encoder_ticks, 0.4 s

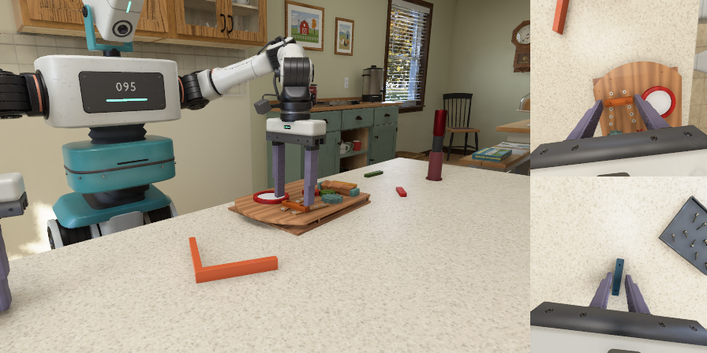R joints 98 55 -103 91 -85 84 48, 496 -331 20, 0 0 -100, -22 -97 0, 30. L joints 113 33 -120 83 -68 76 -44, 530 208 59, 0 -2 -100, -100 -7 1, 74. Torso joints 221. Base. Camera 1036 -296 283, -74 62 -25, 64 76 -2
3168,2679,876,3088,1076,3004,2594,30,3330,2427,688,2995,1276,2916,1549,74,221,0,0,2048

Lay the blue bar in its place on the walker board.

3158,2678,874,3086,1070,2993,2594,0,3303,2576,790,3033,1419,2864,1520,86,221,0,0,2048
